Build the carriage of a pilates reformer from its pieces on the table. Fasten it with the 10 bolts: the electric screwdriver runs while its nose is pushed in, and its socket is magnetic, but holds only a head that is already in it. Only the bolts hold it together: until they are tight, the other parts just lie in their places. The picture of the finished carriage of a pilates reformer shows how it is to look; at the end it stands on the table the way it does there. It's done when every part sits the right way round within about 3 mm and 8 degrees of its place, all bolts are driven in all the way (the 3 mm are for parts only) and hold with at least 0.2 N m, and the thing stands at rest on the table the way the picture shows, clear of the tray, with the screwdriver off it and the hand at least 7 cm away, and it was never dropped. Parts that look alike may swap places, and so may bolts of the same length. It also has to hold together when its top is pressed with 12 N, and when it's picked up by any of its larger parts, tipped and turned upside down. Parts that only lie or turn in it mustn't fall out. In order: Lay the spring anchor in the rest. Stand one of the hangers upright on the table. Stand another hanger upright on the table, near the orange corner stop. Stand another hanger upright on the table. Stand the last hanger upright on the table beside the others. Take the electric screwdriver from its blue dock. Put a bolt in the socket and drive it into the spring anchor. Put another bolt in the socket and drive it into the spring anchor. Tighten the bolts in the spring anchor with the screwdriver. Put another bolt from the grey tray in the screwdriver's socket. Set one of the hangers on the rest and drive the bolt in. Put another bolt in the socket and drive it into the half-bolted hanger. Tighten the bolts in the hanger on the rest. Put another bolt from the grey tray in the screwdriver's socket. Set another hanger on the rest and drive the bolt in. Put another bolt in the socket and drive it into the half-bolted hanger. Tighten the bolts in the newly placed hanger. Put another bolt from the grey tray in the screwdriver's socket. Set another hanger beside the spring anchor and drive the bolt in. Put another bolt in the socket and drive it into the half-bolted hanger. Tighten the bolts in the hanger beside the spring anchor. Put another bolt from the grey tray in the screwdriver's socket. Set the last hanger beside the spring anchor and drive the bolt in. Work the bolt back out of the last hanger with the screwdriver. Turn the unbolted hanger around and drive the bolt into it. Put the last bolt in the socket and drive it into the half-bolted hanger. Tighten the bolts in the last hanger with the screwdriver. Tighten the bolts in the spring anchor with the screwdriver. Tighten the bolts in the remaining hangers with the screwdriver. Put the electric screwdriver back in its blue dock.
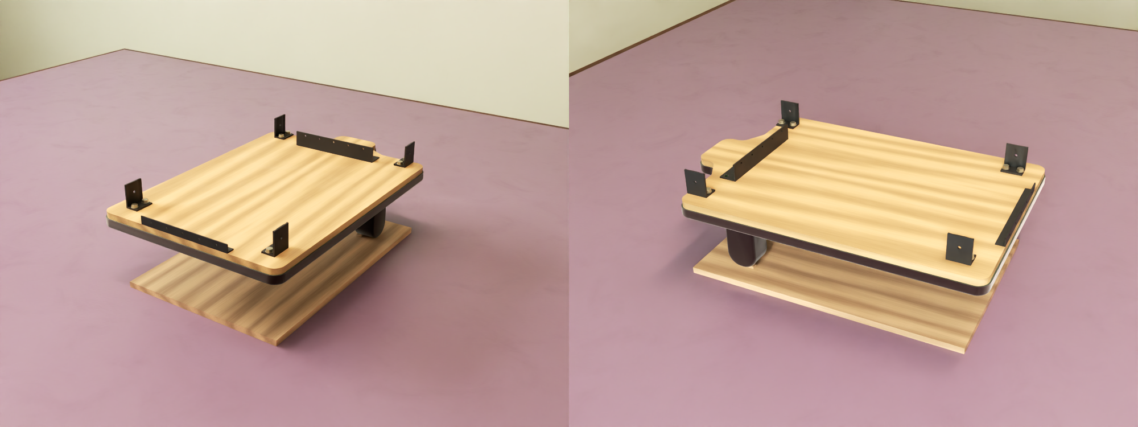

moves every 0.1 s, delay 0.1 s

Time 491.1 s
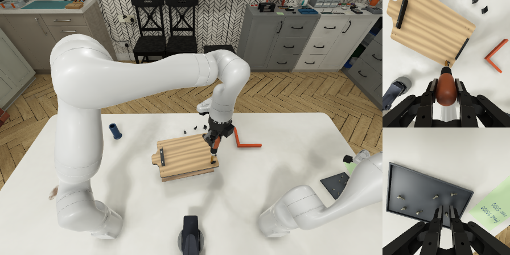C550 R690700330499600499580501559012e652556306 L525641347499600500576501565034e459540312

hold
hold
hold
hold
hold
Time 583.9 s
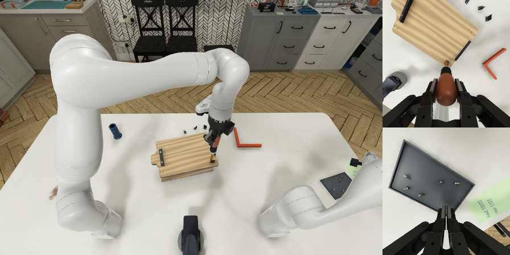C550 R694696326500600499567501574002e652555300 L524641348499600500566501575034e459540312

hold
L501500500
hold
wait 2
L500500501
hold
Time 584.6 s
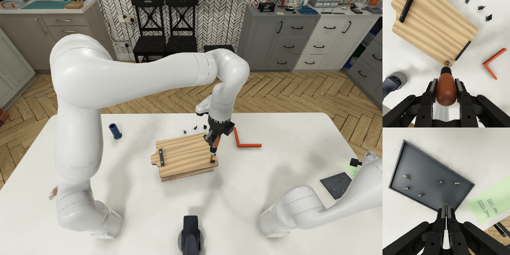C550 R694696326500600499567501574002e652555300 L524641348499600500566501575034e459540312

L500503501
L500506500
L500507500
hold
L500503500
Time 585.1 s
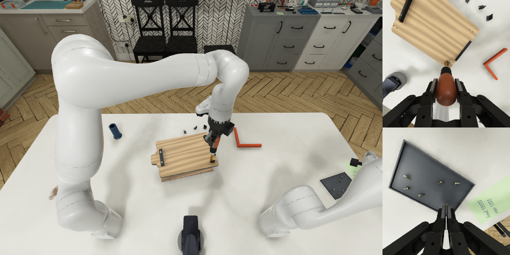C550 R694696326500600499567501574002e652555300 L524642348499600500566501575034e460540312

L500500500
L501498500
L500498499
L500497500
hold
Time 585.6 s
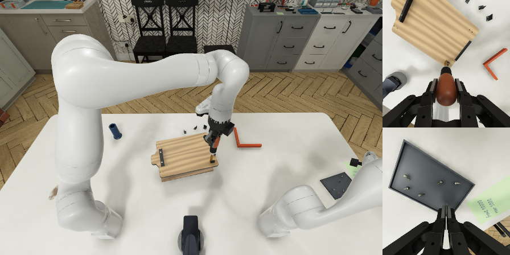C550 R694696326500600499567501574002e652555300 L524642348499600500566501575034e460540312

hold
hold
hold
hold
hold
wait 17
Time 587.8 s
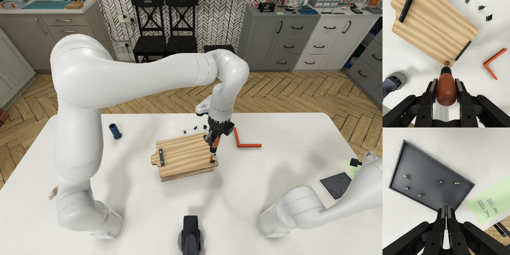C550 R694696326500600499567501574002e652555300 L524642348499600500566501575034e459540312

L500500500
L500504500
L500508500
hold
hold
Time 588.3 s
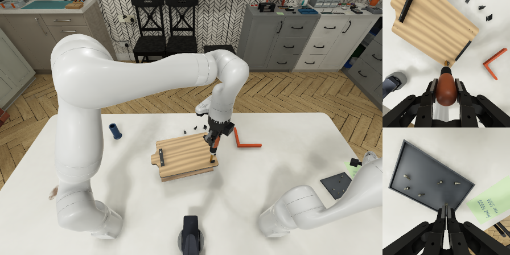C550 R694696326500600499567501574002e652555300 L524642348499600500566501575034e460540312

L500502500
L500498499
L500497499
hold
hold
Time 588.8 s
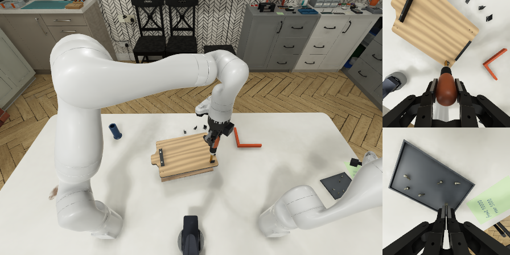C550 R694696326500600499567501574002e652555300 L524642348499600500566501575034e459540312

hold
hold
hold
L500499500
hold
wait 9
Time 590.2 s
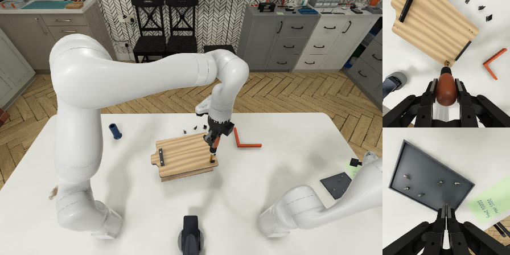C550 R694696326500600499567501574002e652555300 L524642348499600500566501575034e459540312

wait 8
L500503499
L500507499
L500509499
hold
L500504500
L500500499
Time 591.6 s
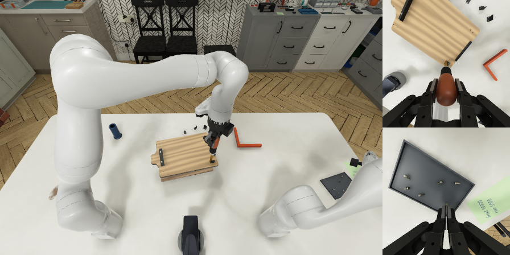C550 R694696326500600499567501574002e652555300 L524643348499600500565501576034e459540312

L500498499
L500497499
hold
L500498500
hold
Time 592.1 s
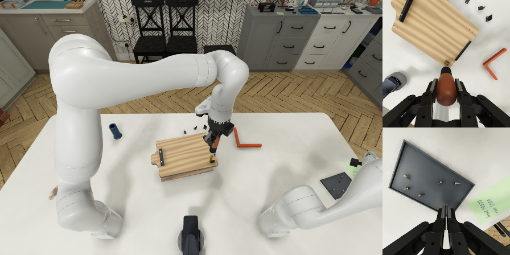C550 R694696326500600499567501574002e652555300 L524642348499600501566500575034e459540311

hold
hold
hold
hold
hold
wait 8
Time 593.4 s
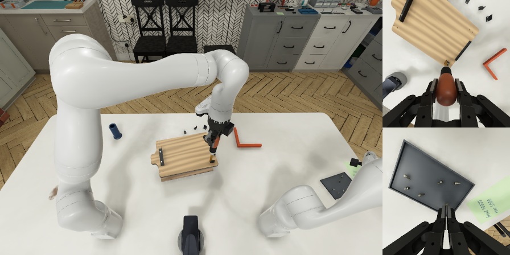C550 R694696326500600499567501574002e652555300 L524642348499600500566501575034e459540311

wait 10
L500500500499499500500
L500499500499497500500
L500499499499496500500
L500498499500496500500
L500497499500497500500
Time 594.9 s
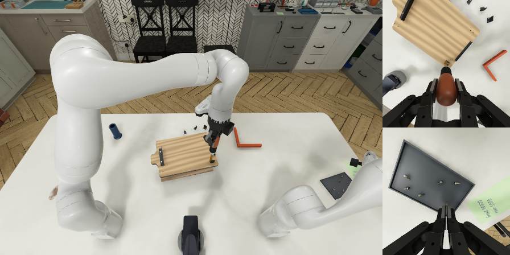C550 R694696326500600499567501574002e652555300 L524642348499600500564501577034e459540312

L500496500499500500500
L500495501499502499500
L501495501500500499500
L500497499500497500500
hold
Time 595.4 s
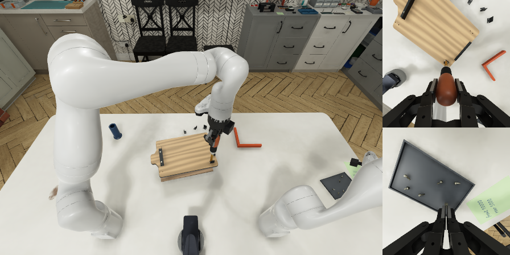C550 R694696326500600499567501574002e652555300 L524640348499600500562501578034e459540311

hold
hold
hold
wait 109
R500496500 L500495501
R500487500e492493499 L500487501
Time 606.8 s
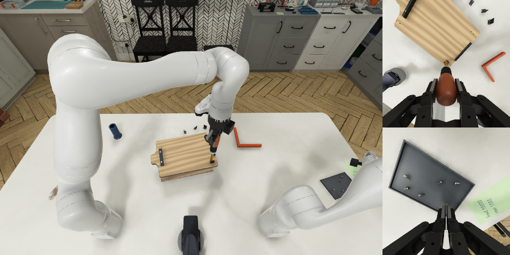C550 R694696326500600499567501574002e652555300 L524640348499600500561501579034e459540311

R493480502501499502500 L500478501
R476479506502496507500 L502473501
R459484509502493511500 L507469501
R450488510502491513500 L516464502
R445493511503491514500 L521465503
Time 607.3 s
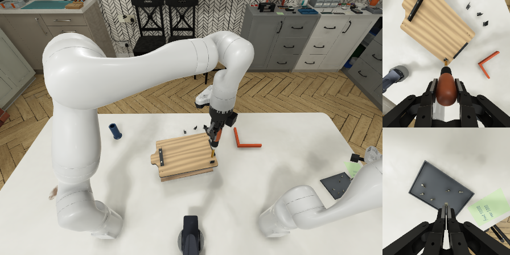C550 R687688327494600500564504576002e647550296 L525631348499600500561501580034e458539310

R444494511503491515500 L520473504
R443495510503490515500 L517481504
R443494510503490516500 L517483503
R444494510503490516500 L515489502
R444493510503491516500 L509503501
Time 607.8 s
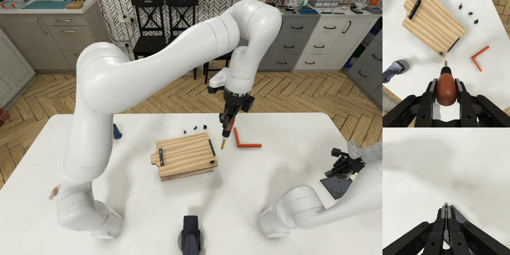C550 R658684333470595502548514587002e646549294 L534616350499600499561501579034e467545314

R444493510503491515500 L504512501
R444492511503490515500
R444492512503490515500
R445492511503491515500 L500498500
R446491510503491515500
